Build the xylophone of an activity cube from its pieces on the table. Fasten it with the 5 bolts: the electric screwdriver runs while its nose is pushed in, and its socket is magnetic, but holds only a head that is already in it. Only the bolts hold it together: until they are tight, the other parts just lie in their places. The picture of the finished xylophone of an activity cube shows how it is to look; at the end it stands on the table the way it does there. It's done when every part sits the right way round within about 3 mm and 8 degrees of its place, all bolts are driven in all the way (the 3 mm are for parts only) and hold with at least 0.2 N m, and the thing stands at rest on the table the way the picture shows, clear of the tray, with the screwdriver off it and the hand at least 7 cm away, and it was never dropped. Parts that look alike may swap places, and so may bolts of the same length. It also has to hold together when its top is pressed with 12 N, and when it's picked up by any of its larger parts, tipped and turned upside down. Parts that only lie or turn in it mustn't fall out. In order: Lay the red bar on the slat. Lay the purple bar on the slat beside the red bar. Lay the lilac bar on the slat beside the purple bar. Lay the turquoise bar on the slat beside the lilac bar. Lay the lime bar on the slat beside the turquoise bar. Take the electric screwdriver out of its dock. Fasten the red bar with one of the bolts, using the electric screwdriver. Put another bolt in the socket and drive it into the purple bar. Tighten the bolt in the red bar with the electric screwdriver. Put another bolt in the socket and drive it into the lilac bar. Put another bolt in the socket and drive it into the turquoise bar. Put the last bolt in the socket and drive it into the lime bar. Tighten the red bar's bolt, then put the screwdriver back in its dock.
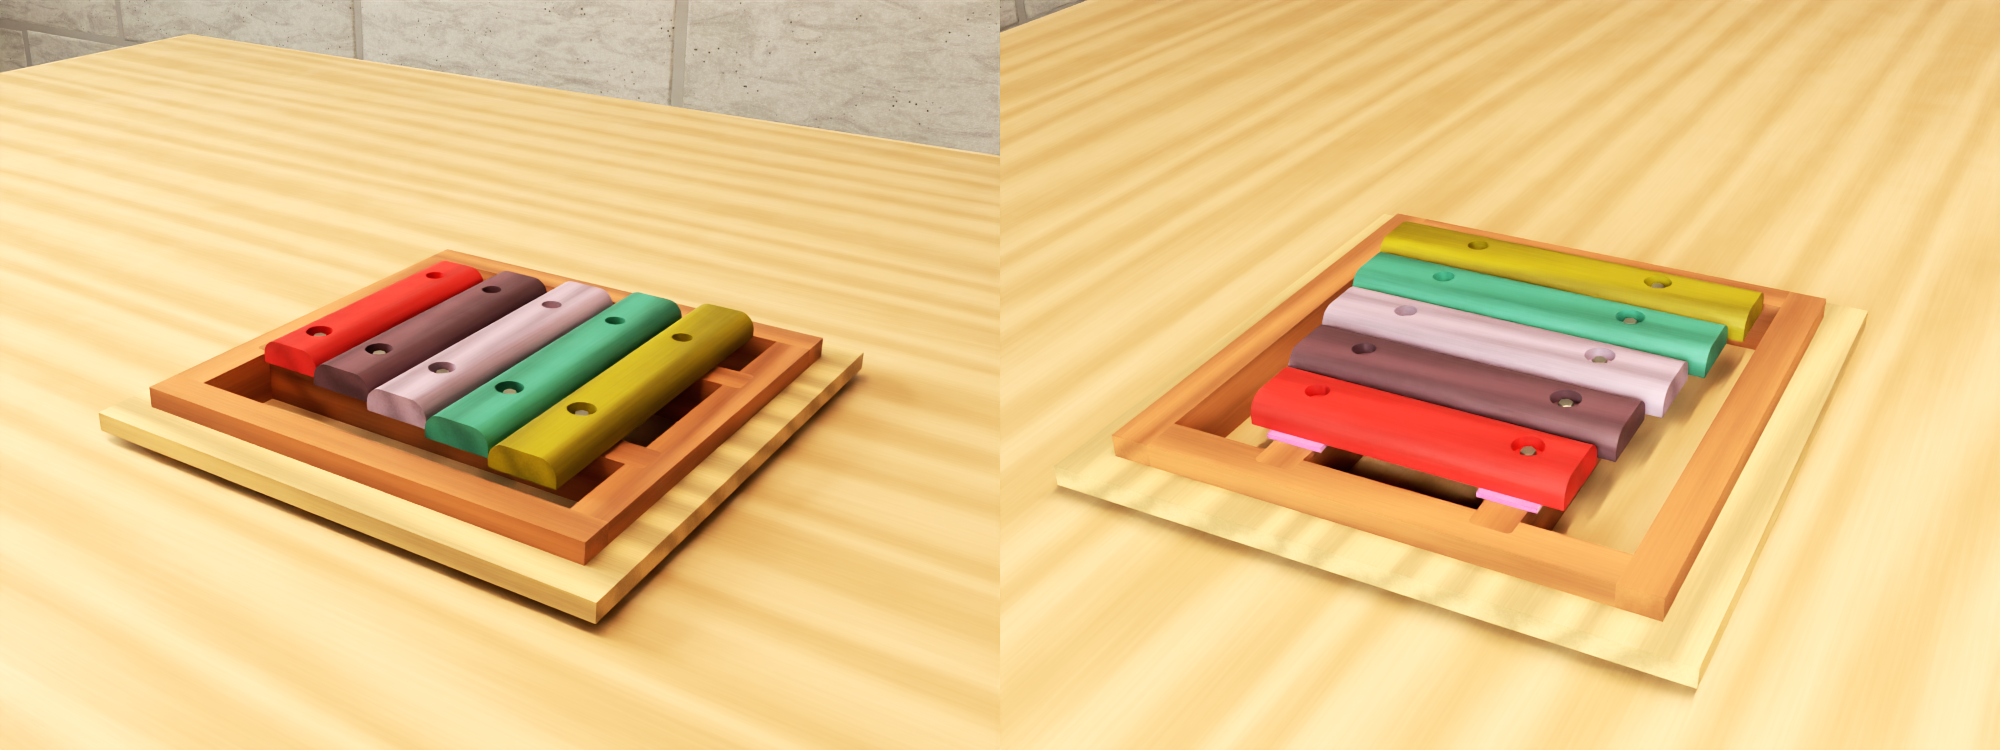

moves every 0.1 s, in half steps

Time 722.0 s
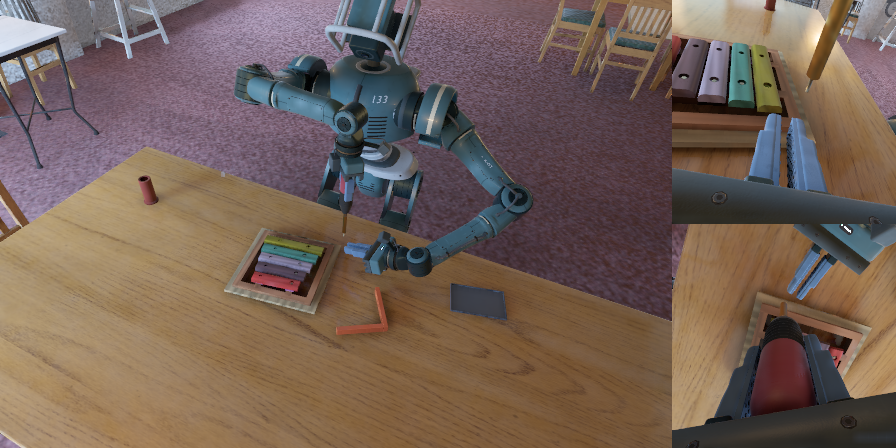C542 R513674472500600501524501403035e451622518 L515720468418531549551497586007e624681474

R419522518500542500500 L435520481488458477500
R428520518500538500500 L445516485488462481500
R438520515501532502500 L457514490491472487500
R448520512501526502500e466502526 L468510494494482492500
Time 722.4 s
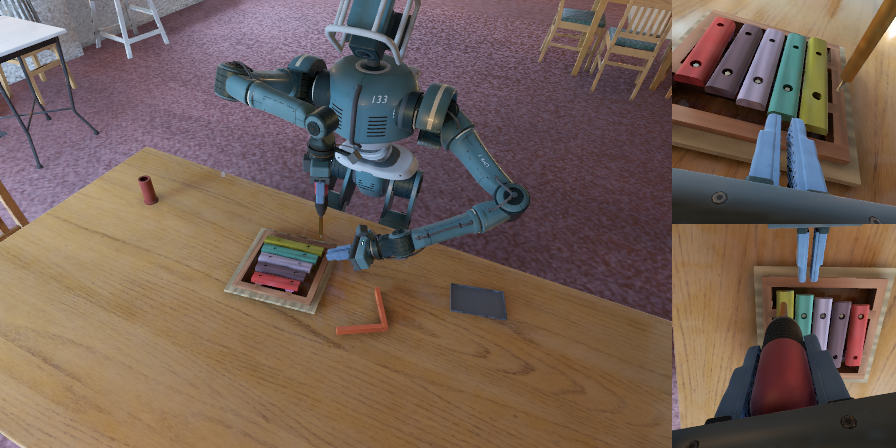C542 R496679476500600500495500400035e439624525 L502724465415547521523499597007e619676469

R460520509500522500500 L480510496
R470520506500516500500 L493512499
R481520503 L498516501
R489520501500502500500 L500516500
